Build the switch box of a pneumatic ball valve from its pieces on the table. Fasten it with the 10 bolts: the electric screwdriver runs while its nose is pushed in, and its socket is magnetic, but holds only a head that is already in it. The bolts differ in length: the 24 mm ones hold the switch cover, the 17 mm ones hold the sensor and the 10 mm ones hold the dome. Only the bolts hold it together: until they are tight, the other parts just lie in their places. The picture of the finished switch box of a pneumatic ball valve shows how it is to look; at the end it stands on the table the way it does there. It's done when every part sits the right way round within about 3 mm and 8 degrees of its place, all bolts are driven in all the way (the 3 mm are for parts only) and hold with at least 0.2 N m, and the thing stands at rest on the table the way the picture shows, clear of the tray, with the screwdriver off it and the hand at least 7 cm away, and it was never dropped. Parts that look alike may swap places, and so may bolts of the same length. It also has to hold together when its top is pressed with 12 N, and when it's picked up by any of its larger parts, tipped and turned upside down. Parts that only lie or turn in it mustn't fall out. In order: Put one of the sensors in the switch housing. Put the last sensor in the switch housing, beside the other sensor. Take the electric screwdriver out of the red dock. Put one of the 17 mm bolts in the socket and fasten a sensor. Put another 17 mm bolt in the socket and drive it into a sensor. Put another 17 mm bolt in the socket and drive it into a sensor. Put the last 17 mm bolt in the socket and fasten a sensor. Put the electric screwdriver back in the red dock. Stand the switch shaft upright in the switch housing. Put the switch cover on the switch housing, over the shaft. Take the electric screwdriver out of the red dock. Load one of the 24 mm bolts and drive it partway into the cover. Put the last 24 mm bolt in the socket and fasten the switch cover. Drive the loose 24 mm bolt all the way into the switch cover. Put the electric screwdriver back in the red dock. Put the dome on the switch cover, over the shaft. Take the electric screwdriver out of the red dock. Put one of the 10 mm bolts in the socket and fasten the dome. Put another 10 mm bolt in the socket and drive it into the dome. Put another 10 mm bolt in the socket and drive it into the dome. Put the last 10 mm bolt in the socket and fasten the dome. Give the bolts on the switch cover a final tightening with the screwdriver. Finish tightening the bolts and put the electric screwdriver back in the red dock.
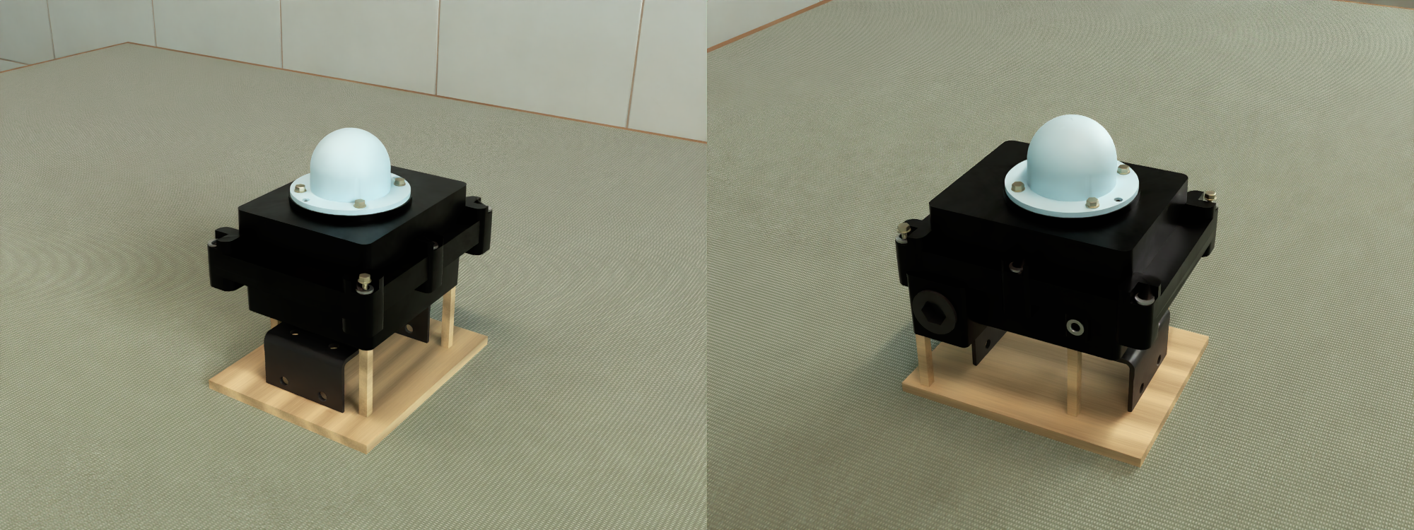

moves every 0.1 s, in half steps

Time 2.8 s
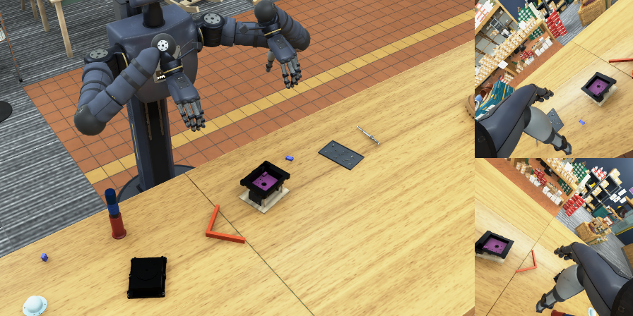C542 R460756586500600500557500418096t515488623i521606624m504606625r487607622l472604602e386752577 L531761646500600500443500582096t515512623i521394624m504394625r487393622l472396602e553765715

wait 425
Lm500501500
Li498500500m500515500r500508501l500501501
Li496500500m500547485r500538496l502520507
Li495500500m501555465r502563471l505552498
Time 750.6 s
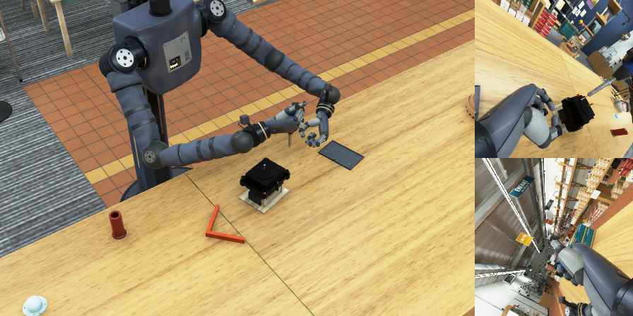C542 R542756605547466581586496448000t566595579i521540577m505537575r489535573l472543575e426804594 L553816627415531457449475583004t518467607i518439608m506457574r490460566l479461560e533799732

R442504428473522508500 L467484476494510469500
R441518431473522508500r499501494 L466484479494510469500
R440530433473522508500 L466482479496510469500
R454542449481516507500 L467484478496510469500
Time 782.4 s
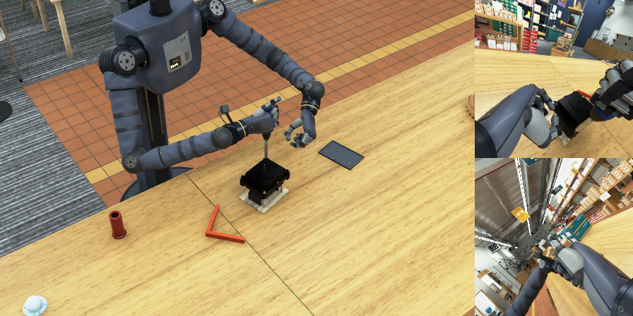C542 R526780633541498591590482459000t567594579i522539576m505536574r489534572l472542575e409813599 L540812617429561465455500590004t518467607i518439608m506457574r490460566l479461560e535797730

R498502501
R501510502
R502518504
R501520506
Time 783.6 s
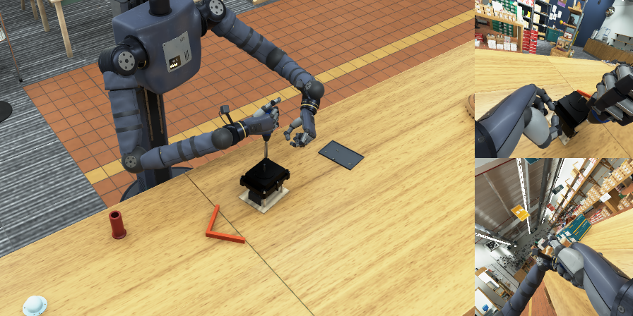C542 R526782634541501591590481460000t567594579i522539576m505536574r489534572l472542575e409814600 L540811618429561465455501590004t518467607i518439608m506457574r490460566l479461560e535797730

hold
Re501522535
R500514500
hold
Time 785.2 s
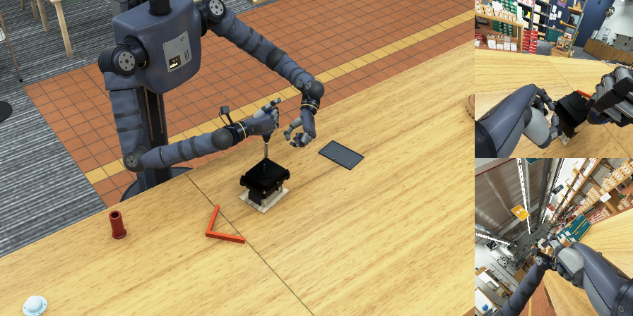C542 R526783634541501591590481460000t567594579i522539576m505536574r489534572l472542575e409816603 L540811618429561465455501590004t518467607i518439608m506457574r490460566l479461560e535797730

hold
Rm500502493r499501494
Rm500502493
Ri500500494
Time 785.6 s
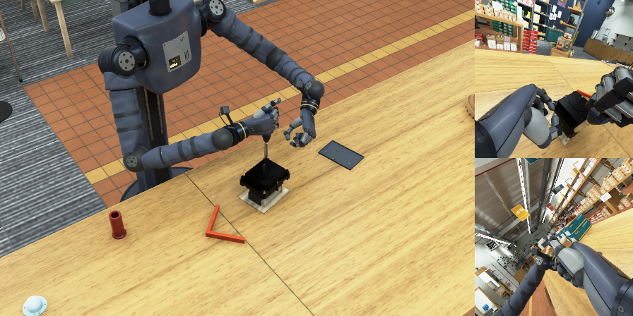C542 R526783634541501591590481460000t568594579i522539576m505536574r489533572l472542575e410816603 L540811618429561465455501590004t518467607i518439608m506457574r490460566l479461560e535797730

hold
hold
hold
R500512496
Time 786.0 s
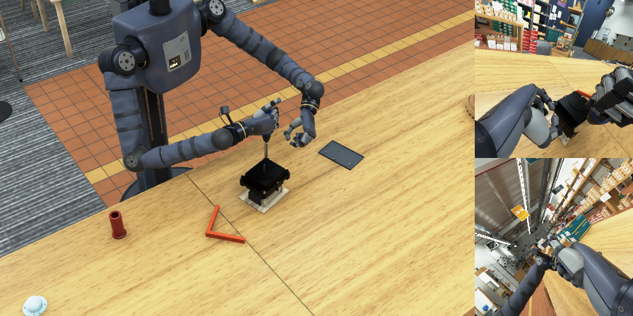C542 R526783634541501591590481460000t568594579i522539576m505536574r489533572l472542575e409816603 L540811618429561465455501590004t518467607i518439608m506457574r490460566l479461560e535797730

R498508492
R498496492
R501476493
R500470496
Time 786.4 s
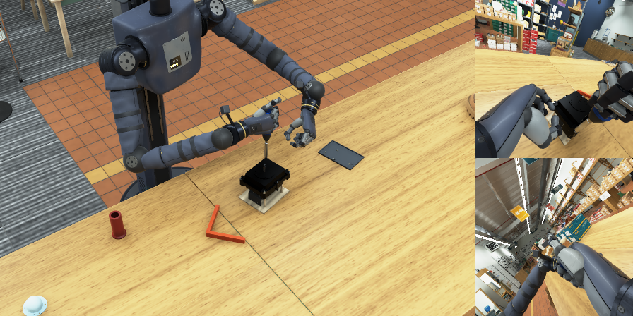C542 R526780633541499591590482459000t567594579i522539576m505536574r489533572l472542575e410815602 L540812617429561465455500590004t518467607i518439608m506457574r490460566l479461560e535797730

R498470496
R496486502
hold
R498498501
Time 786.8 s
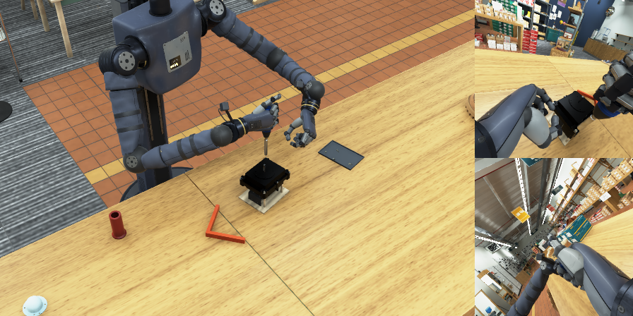C542 R525777633541498591590482459000t567594579i522539576m505536574r489533572l472542575e410814601 L540811617429561465455500590004t518467607i518439608m506457574r490460566l479461560e535797730

hold
hold
hold
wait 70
R495490498
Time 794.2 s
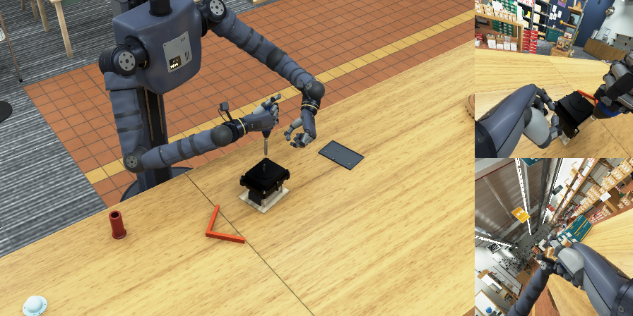C542 R525777633541498591590482459000t567594579i522539576m505536574r489533572l472542575e410814601 L540812617429561465455500590004t518467607i518439608m506457574r490460566l479461560e535797730

R488478494500502500500
R471470481500506500500e470486474
R449468467500508500500
R431470457500508500500
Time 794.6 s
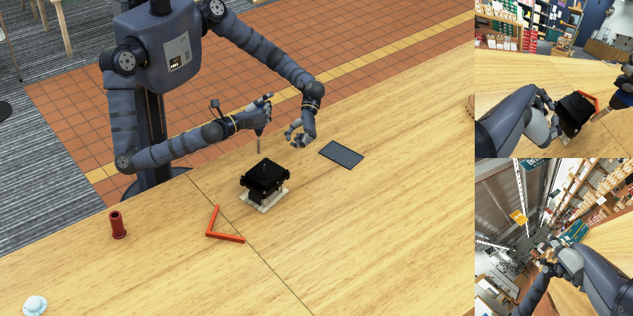C542 R517771627545497589588483455000t567594579i522539576m505536574r489533572l472542575e404812596 L540812617429561465455500590004t518467607i518439608m506457574r490460566l479461560e535797730

R421474455500510500500
R418480453500512500500
R417486451499512498500
R415488447501510497500
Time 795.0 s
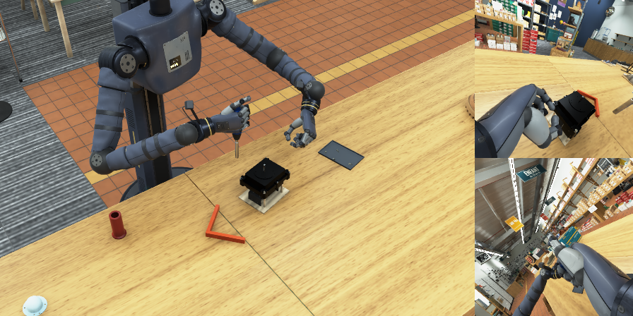C542 R500767616553497585583482447000t567594579i522539576m505536574r489533572l472542575e384808593 L540812617429561465455500590004t518467607i518439608m506457574r490460566l479461560e535797730

R413486446502512499500m500502492
R411488447502512499500
R411492447502512499500r500501494
R412496444502512499500
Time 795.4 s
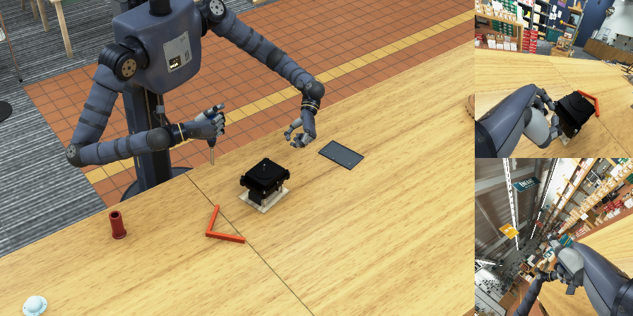C542 R481765604561495579577483439000t567594579i522539576m505535573r489533571l472542575e364805598 L540812617429561465456500590004t518467607i518439608m506457574r490460566l479461560e535797730

R412496444502514499500
R413498446502514499500r500502494
R413500451502512499500
R412502449501512497500
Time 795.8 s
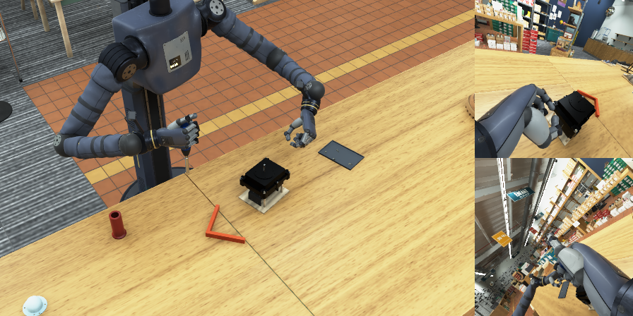C542 R462765592569494572570484431000t567594579i522539576m505535573r489533571l472542575e350805611 L540812617429561465455500590004t518467607i518439608m506457574r490460566l479461560e535797730

R413502446502514499500e467504557
R412502444502514499500
R410502445500512500500
R412506444502512499500e485500538
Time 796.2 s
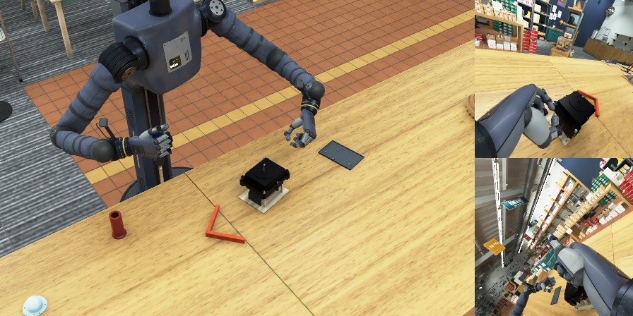C542 R443765580577493564562485423000t567594579i522539576m505535573r489533571l472542575e345806623 L540812617429561465455500590004t518467607i518439608m506457574r490460566l479461560e535797730

R416510444502512499500
R419516445502512499500
R418520448502512499500
R415524452500512500500e492500519
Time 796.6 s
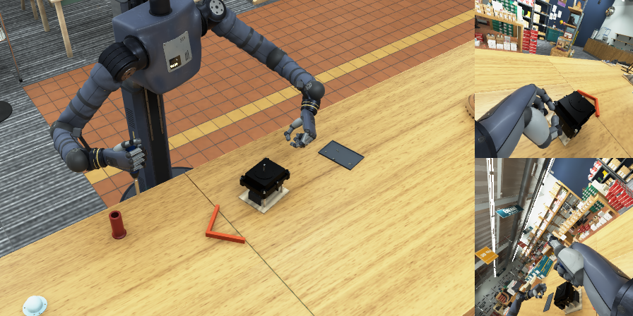C542 R426769568582491556555486418000t567594579i522539576m505535573r489533571l472542575e343806629 L540812617429561465455500590004t518467607i518439608m506457574r490460566l479461560e535797730

R415526452500512500500
R421530455502510499500
R434532463500508500500
R458534476
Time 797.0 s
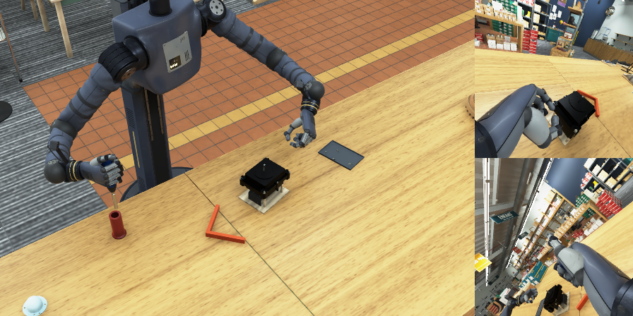C542 R411776559586491550549486414000t567594579i522539576m505535573r489533571l472542575e342806631 L540812617429561465455500590004t518467607i518439608m506457574r490460566l479461560e535797730

R482532491500502500500e502504504
R497522499
hold
hold
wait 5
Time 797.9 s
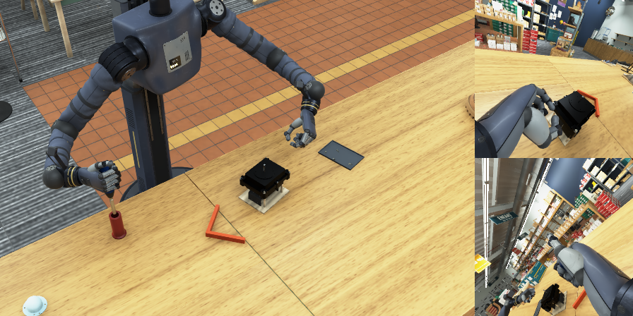C542 R410780558586490550548486413000t567594579i522539576m505535573r489533571l472542575e343807632 L540812617429561465455500590004t518467607i518439608m506457574r490460566l479461560e535797730

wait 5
R500500500
R501514502
R500532504
R497552504
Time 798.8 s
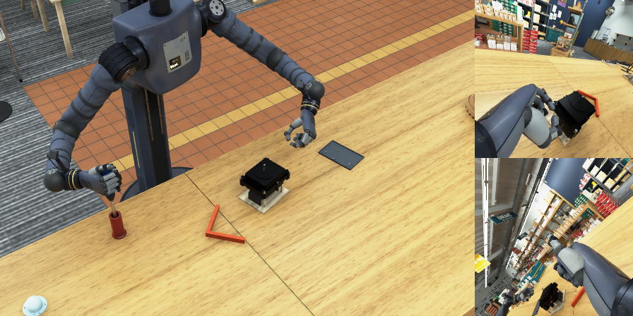C542 R409785559586490550548486414000t567594579i522539576m505535573r489533571l472542575e344808633 L540812617429561465455500590004t518467607i518439608m506457574r490460566l479461560e535797730

R499566503
R501566502i500501494
R501560502e511508504
R501544502
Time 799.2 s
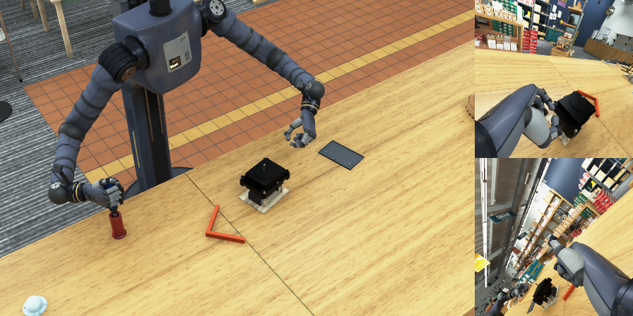C542 R409799559586490550548486413000t567594579i521539575m505535573r489533571l472542575e348812634 L540811617429561465455500590004t518467607i518439608m506457574r490460566l479461560e535797730

R500530504
R501522502
R502518499
R500512500
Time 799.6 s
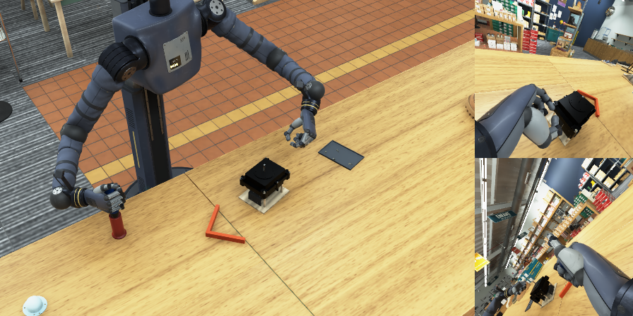C542 R410803559586490550548486414000t567594579i521539575m505535573r489533571l472542575e349813634 L540812617429561465455500590004t518467607i518439608m506457574r490460566l479461560e535797730

hold
R501500502501500502500
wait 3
R499498503
hold
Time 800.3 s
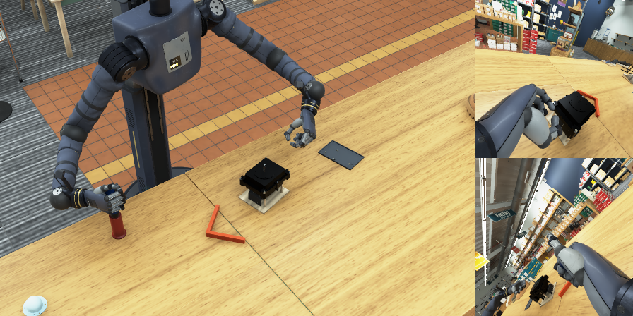C542 R410804559586491550549486414000t567594579i521539575m505535573r489533571l472542575e349813634 L540812617429561465455500590004t518467607i518439608m506457574r490460566l479461560e535797730

hold
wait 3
Rt498501500i500500495m500502494r500502495
Ri500506507m500507509r500507509l500502503
Ri501523521m500527530r499524524l498516512
